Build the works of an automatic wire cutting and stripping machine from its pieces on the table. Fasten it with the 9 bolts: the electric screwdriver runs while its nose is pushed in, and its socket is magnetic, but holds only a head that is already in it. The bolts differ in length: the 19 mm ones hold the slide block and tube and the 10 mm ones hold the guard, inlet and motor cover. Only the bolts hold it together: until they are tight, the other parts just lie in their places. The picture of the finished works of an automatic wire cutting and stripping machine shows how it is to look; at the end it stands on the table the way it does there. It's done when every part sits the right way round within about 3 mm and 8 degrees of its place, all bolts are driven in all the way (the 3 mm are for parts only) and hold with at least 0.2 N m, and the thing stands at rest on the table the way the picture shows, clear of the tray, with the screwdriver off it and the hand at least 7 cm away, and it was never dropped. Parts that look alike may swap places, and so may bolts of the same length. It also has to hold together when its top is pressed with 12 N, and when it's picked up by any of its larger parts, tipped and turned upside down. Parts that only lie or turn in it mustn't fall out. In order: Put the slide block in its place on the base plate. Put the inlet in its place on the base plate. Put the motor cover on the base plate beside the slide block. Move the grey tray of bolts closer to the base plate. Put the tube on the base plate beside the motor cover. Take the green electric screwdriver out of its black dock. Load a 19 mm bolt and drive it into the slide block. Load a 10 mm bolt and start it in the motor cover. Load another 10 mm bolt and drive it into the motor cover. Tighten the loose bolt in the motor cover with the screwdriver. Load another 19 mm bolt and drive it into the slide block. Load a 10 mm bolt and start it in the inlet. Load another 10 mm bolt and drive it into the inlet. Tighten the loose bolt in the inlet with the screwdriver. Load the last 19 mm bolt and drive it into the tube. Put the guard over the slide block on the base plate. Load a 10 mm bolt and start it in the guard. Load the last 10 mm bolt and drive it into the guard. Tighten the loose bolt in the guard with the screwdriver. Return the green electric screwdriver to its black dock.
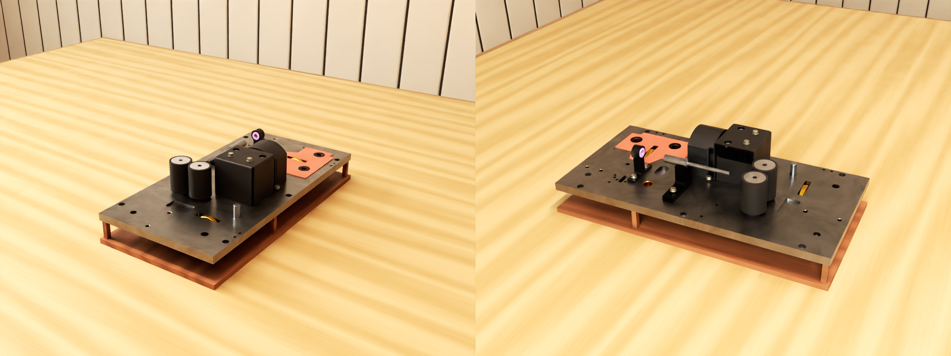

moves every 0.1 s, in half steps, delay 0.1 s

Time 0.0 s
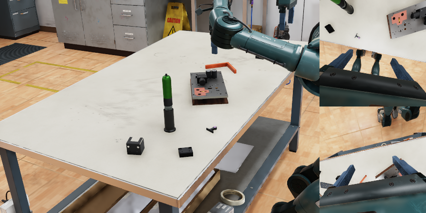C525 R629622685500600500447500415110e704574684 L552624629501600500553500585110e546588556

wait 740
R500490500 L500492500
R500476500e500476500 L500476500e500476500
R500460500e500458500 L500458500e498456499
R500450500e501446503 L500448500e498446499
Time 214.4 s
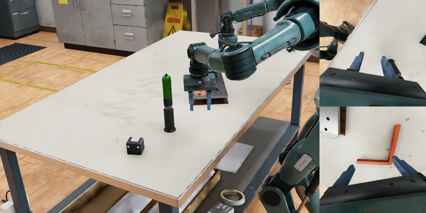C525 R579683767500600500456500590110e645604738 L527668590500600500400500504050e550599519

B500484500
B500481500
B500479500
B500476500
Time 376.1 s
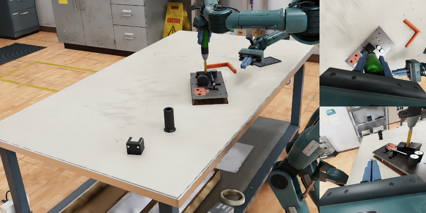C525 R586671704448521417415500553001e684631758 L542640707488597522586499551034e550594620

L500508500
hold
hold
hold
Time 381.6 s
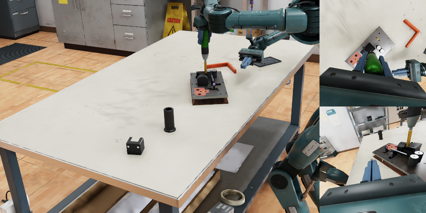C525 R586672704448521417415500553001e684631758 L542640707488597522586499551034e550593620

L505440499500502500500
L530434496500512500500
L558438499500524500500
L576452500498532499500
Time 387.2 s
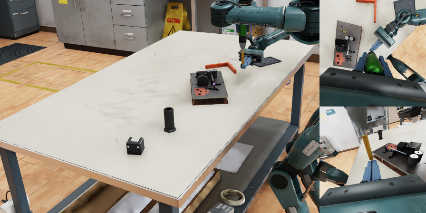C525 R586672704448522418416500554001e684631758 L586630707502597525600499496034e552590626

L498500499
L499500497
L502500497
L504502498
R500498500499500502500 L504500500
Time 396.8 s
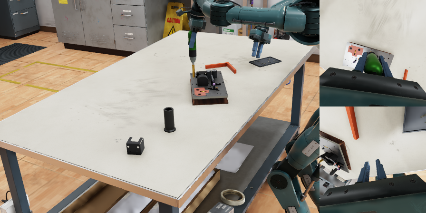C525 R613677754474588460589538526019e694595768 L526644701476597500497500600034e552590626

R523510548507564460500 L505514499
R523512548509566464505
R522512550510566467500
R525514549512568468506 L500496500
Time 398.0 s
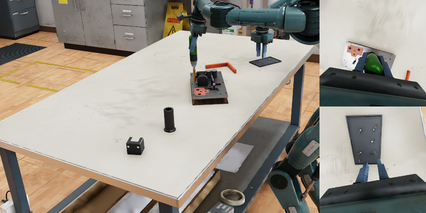C525 R625686778499600500560501420025e689593769 L527646700476597500498499600034e552591626

hold
hold
hold
hold
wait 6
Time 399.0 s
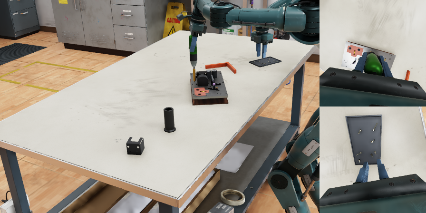C525 R625686778500600501561501420025e689593769 L527646700476597500498499600034e552591626

hold
hold
hold
hold
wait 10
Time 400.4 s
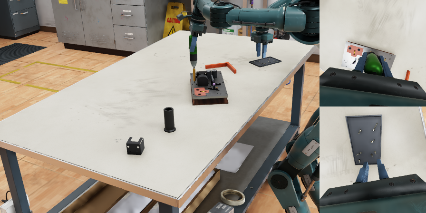C525 R625686778500600501561501420025e689593769 L527646700476597500498499600034e552591626

hold
hold
hold
hold
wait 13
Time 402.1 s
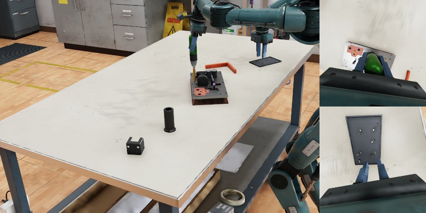C525 R625686778500600501561501420025e689593769 L527646700476597500498499600034e552591626

hold
hold
hold
hold
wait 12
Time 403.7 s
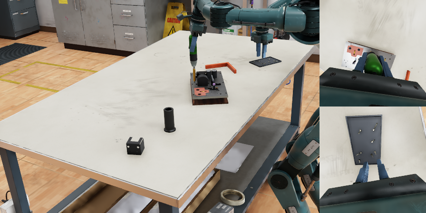C525 R625686778500600501561501420025e689593769 L527646700476597500498499600034e552591626

hold
hold
hold
hold
hold
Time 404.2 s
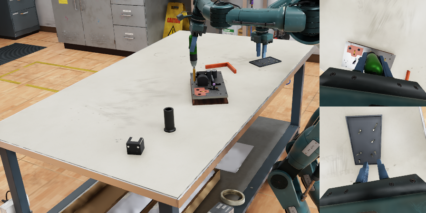C525 R625686778500600501561501420025e689593769 L527646700476597500498499600034e552591626

hold
hold
hold
hold
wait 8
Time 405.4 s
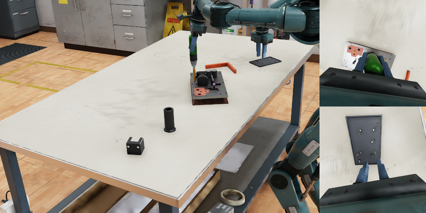C525 R625686778500600501561501420025e689593769 L527646700476597500498499600034e552591626

hold
hold
hold
hold
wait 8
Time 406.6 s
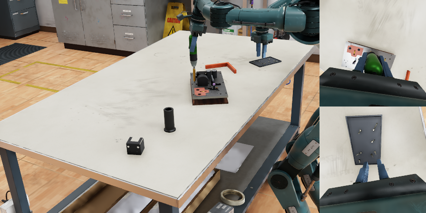C525 R625686778500600501561501420025e689593769 L527646700476597500498499600034e552591626

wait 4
R502504501500496500494 L504498500
R502514501500488500500 L511500501
R502526501500478500489 L512502502
R500532500500470500500 L511502501
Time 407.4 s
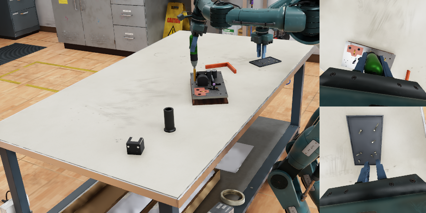C525 R625688778500600500565500424015e688594769 L528646701476597500498499600034e552592626

R501532498500472500500 L506504501
R500526500500480500500 L503504499
R500522500500488500500 L500502500
R500518500
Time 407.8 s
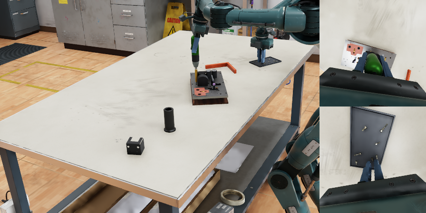C525 R625695778500600500578500437010e685596769 L529647701476597500498499600034e552592626

R500514500500500500503
R501506498500500500503
R500502500499500502503
R500502500500500500496
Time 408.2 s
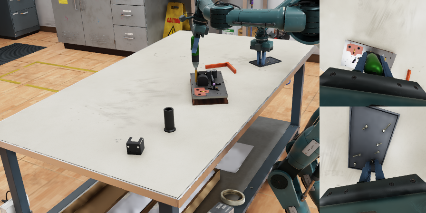C525 R625697778500600500579500438012e685597769 L529648701476597500498499600034e552592626

R500502500500500500487
R500502500
R502504501
hold
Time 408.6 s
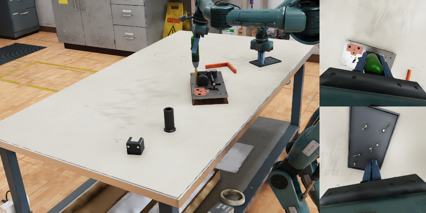C525 R625697778500600500579500438001e685597769 L529648701476597500498499600034e552592626

hold
hold
hold
hold
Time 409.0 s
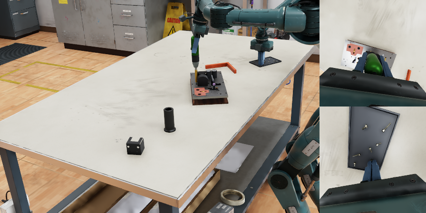C525 R625697778499600500579500438001e685597769 L529648701476597500498499600034e552592626

hold
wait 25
L501496498
L501498498
L500500500
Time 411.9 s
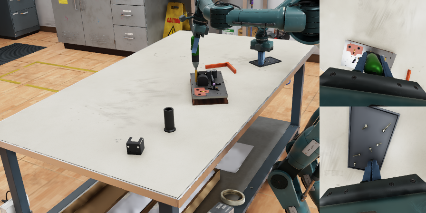C525 R625697778499600500579500438001e685597769 L529647700476597500497499600034e552592626

L502504501
L502504501
hold
L502498501
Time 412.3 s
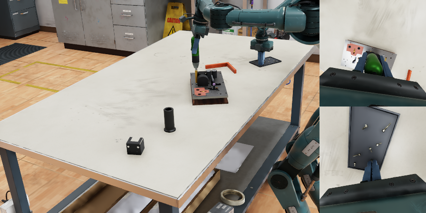C525 R625697778499600500579500438001e685597769 L529648700476597500497499600034e552593626

L502498501
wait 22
L500496500
L497494501
hold
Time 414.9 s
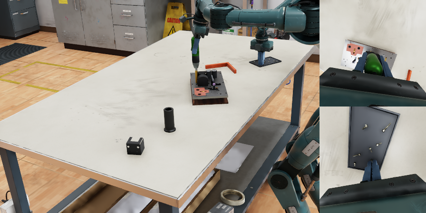C525 R625697778499600500579500438001e685597769 L529648700476597500497499600034e552592626

L499498502
L499500502
L499502502
hold
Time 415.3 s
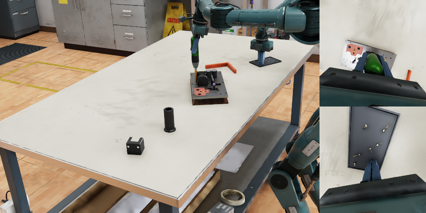C525 R625697778499600500579500438001e685597769 L529648701476597500498499600034e552593626

hold
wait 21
L500496500
L501492498499500502500
hold
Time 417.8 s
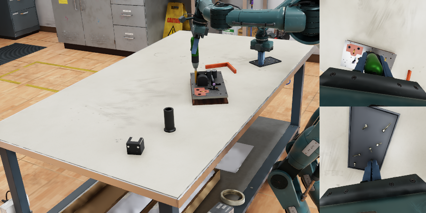C525 R625697778499600500579500438001e685597769 L529648700475597500498500600034e552592626

hold
L500500500
L500502500
hold
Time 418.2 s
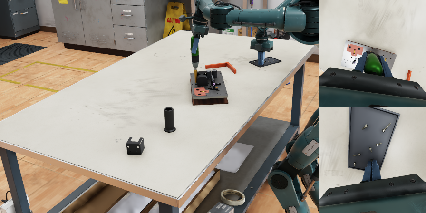C525 R625697778499600500579500438001e685597769 L529648700475597500498500600034e552592626

hold
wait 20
L502498501
L503496502
L505494503
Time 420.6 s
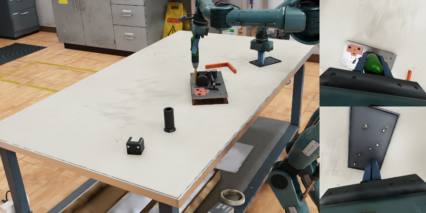C525 R625697778499600500579500438001e685597769 L529648700475597500497500600034e552592626

hold
L502500501
L500502500
L499504502
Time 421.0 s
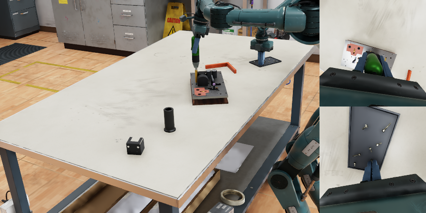C525 R625697778499600500579500438001e685597769 L529648701475597500498500600034e552592626

hold
L500498500
hold
hold
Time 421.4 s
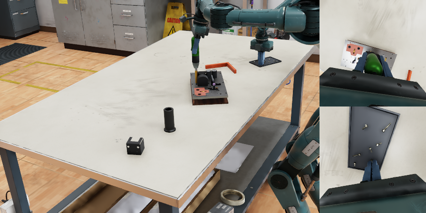C525 R625697778499600500579500438001e685597769 L529648701475597500498500600034e552593626

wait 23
R500490500 L500500500
R501470498 L499504502
R497454494496492502500 L498506499501500498500
R495454488493480505500
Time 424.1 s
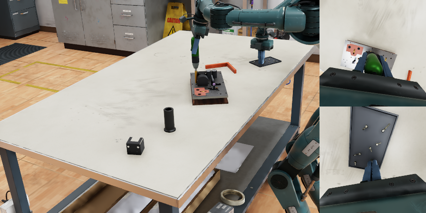C525 R625691777499600499580500440001e688595769 L529649701475597499497500600034e552593626

R490462478488462509500 L500508500
R482470467484444516500 L500508500
R474476460483434522500
R475482456482432527500
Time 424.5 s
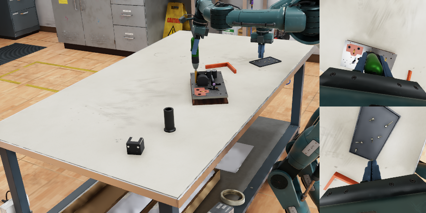C525 R622685772492599488595504468001e692594769 L529649701475597500497500600034e552593626

R473486450483434530500
R474490448487434531500
R472488447489434535500 L502508501
R472484447490436538500
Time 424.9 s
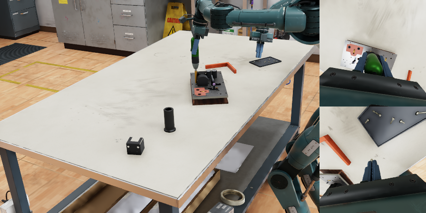C525 R616681760479593468594528521001e694597768 L529649701475597500497500600034e552593626

R472484447492440539500e500506500 L501508498
R473486446494440543500
R471486446497442546500 L500504500
R470490448498444547500 L502500501
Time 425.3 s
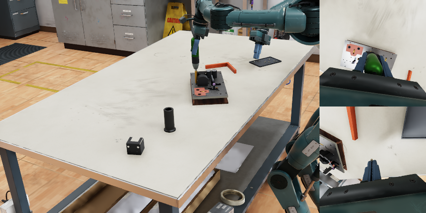C525 R611678749471584454567552552001e694599768 L529649700475597500497499600034e552593626

R467492444499446550500 L502500501
R468492443500448553500 L501502498500500500500
R468490443500450556500 L501502498
R470488444503454559500
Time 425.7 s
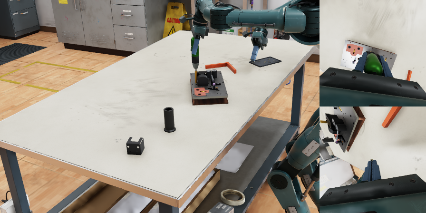C525 R604677737462570440518569570001e692605768 L529649700475597500497499600034e552593626

R470488444505458560500
R472492445505460563500
R472494445507462564500
R472494445509466565500
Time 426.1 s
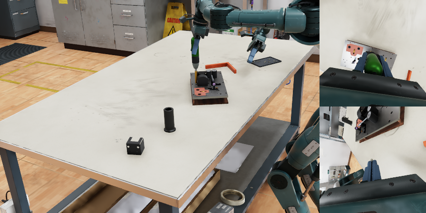C525 R597674723454551427458560568001e690614766 L529649700475597500497499600034e552593626

R472492445510470568500
R472492445510472568500
R471490446511476566500
R471488446510480563500e482548476
